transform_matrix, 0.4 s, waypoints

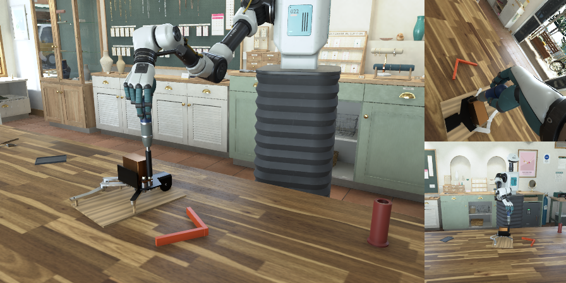R 629 -353 271, 1 -2 -100, 97 26 0, 23, tips 15 27 124, 24 63 125, 6 66 125, -10 43 55, -22 42 50. Base. Camera 1545 139 474, -92 -30 -27, -31 95 0
matrix: -0.256 0.967 0.006 0.629 0.966 0.257 -0.019 -0.353 -0.020 0.001 -1.000 0.271; gripper: 0.023; thumb: 0.015 0.027 0.124; index: 0.024 0.063 0.125; middle: 0.006 0.066 0.125; ring: -0.010 0.043 0.055; little: -0.022 0.042 0.050
base: 0.000 0.000 0.000

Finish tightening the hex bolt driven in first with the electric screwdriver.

matrix: -0.256 0.967 0.007 0.628 0.966 0.256 -0.020 -0.352 -0.021 0.001 -1.000 0.265; gripper: 0.008; thumb: 0.018 0.056 0.114; index: 0.021 0.049 0.119; middle: 0.005 0.051 0.118; ring: -0.010 0.042 0.056; little: -0.021 0.042 0.050
